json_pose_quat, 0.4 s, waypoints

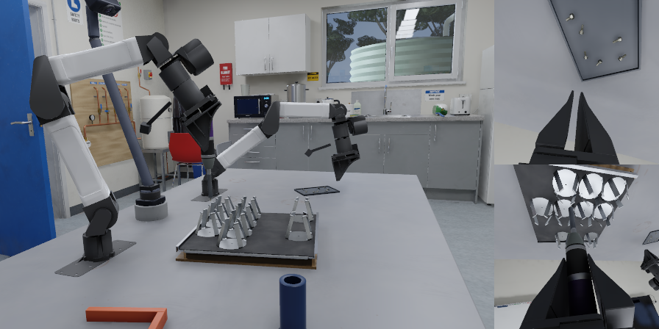R 270 -153 245, 49 26 -83, -47 88 1, 33. L 523 441 58, 22 -8 -97, -5 99 -10, 10. Camera 672 -941 344, -34 93 -16, 94 34 -3
{"right": {"position": [0.270, -0.153, 0.245], "rotation": [0.279, -0.231, 0.929, 0.072], "gripper": 0.033}, "left": {"position": [0.523, 0.441, 0.058], "rotation": [0.107, -0.030, 0.993, -0.045], "gripper": 0.010}}

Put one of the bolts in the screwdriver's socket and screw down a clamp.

{"right": {"position": [0.267, -0.155, 0.244], "rotation": [0.276, -0.232, 0.930, 0.070], "gripper": 0.023}, "left": {"position": [0.501, 0.457, 0.038], "rotation": [0.037, 0.103, 0.994, -0.012]}}
